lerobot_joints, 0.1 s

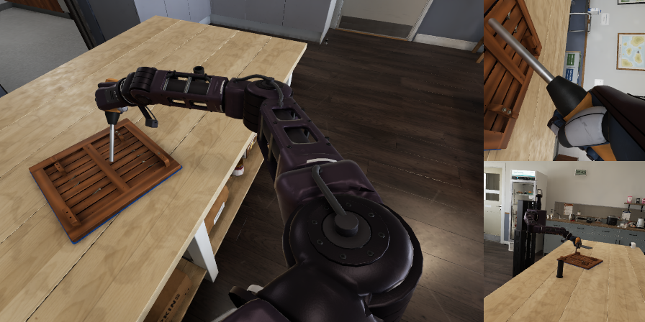R joints 72 47 -74 76 55 -29 -30, 702 -252 906, 67 -34 -66, 54 83 13, 0, tips 31 50 88, 17 31 69, 5 25 65, -7 21 62, -18 23 63. Torso joints 584. Base. Head -51 50. Camera 101 -62 1301, 41 -50 -77, -77 -63 0
{"j1.pos": 72.0, "j2.pos": 47.3, "j3.pos": -73.9, "j4.pos": 75.7, "j5.pos": 55.1, "j6.pos": -28.5, "j7.pos": -30.4, "grip.pos": 0, "thumb_x.pos": 30.7, "thumb_y.pos": 50.5, "thumb_z.pos": 87.9, "index_x.pos": 16.5, "index_y.pos": 31.1, "index_z.pos": 69.1, "middle_x.pos": 4.7, "middle_y.pos": 24.8, "middle_z.pos": 65.1, "ring_x.pos": -6.8, "ring_y.pos": 21.3, "ring_z.pos": 62.4, "little_x.pos": -17.8, "little_y.pos": 22.6, "little_z.pos": 63.4, "t1.pos": 584.0, "forward.pos": 0.0, "left.pos": 0.0, "turn_left.pos": 0.0, "pan.pos": -50.7, "tilt.pos": 50.0}

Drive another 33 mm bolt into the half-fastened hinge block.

{"j1.pos": 71.0, "j2.pos": 44.7, "j3.pos": -71.7, "j4.pos": 75.1, "j5.pos": 49.4, "j6.pos": -36.2, "j7.pos": -19.7, "grip.pos": 0, "thumb_x.pos": 28.3, "thumb_y.pos": 62.5, "thumb_z.pos": 80.8, "index_x.pos": 16.6, "index_y.pos": 38.1, "index_z.pos": 44.1, "middle_x.pos": 3.8, "middle_y.pos": 37.9, "middle_z.pos": 46.3, "ring_x.pos": -8.5, "ring_y.pos": 35.1, "ring_z.pos": 42.9, "little_x.pos": -18.6, "little_y.pos": 32.7, "little_z.pos": 37.3, "t1.pos": 584.0, "forward.pos": 0.0, "left.pos": 0.0, "turn_left.pos": 0.0, "pan.pos": -50.7, "tilt.pos": 50.0}
